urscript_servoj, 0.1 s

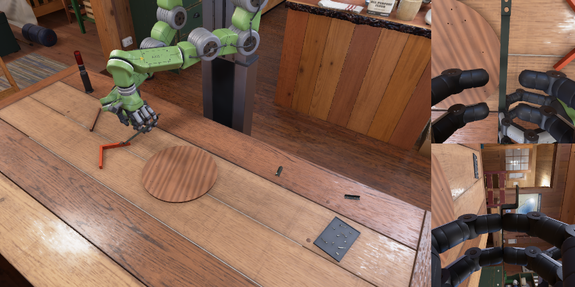R joints 7 -7 41 34 128 -120 -70, 452 7 936, 0 100 1, 1 -1 100, 0, tips 18 -6 129, 18 6 130, -18 6 130, -18 -7 130. L joints -24 6 79 13 41 -121 156, 536 -1 978, 0 0 -100, 1 -100 0, 26, tips 18 21 131, 18 -21 131, -18 -21 131, -18 21 131. Torso joints 782. Base. Camera 1108 758 1710, -61 -42 -68, -56 83 0
servoj([0.1237, -0.1226, 0.7215, 0.5906, 2.2369, -2.0862, -1.2302]) # right
rq_move(255) # right
set_thumb([0.018, -0.006, 0.129]) # right
set_index([0.018, 0.006, 0.130]) # right
set_middle([-0.018, 0.006, 0.130]) # right
set_ring([-0.018, -0.007, 0.130]) # right
servoj([-0.4152, 0.1010, 1.3815, 0.2342, 0.7204, -2.1184, 2.7220]) # left
rq_move(203) # left
set_thumb([0.018, 0.021, 0.131]) # left
set_index([0.018, -0.021, 0.131]) # left
set_middle([-0.018, -0.021, 0.131]) # left
set_ring([-0.018, 0.021, 0.131]) # left
set_torso([0.782])
set_base([0.000, 0.000, 0.0000])

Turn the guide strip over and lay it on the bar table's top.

rq_move(254) # right
set_thumb([0.018, 0.000, 0.125]) # right
set_index([0.018, -0.006, 0.122]) # right
set_middle([-0.018, -0.006, 0.122]) # right
set_ring([-0.018, 0.007, 0.120]) # right
servoj([-0.4141, 0.1111, 1.3910, 0.2213, 0.7308, -2.1351, 2.7319]) # left
set_middle([-0.018, -0.020, 0.131]) # left
set_base([0.000, 0.000, -0.0001])
